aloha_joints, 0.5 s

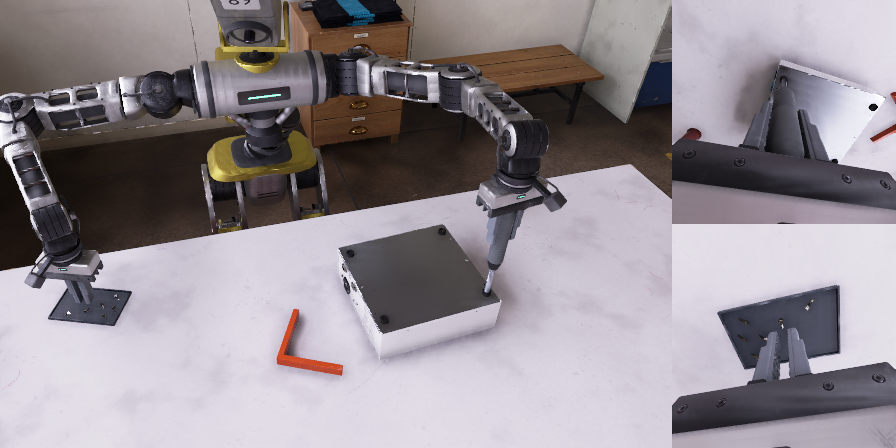R joints 40 90 -58 108 -96 72 40, 334 -450 798, 0 1 -100, -36 -93 -1, 11. L joints 104 37 -96 45 -84 100 16, 576 363 1003, 0 0 -100, 13 -99 0, 30. Torso joints 345. Base. Camera 1271 -139 1710, -74 19 -65, 25 97 0
[1.820, 0.640, -1.673, 0.781, -1.462, 1.745, 0.274, 0.27, 0.700, 1.577, -1.017, 1.890, -1.669, 1.265, 0.692, 0.10, 0.345, 0.000, 0.000, 0.000]

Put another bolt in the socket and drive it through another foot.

[1.808, 0.642, -1.675, 0.780, -1.462, 1.736, 0.272, 0.00, 0.701, 1.575, -1.016, 1.890, -1.669, 1.269, 0.693, 0.10, 0.345, 0.000, 0.000, 0.000]
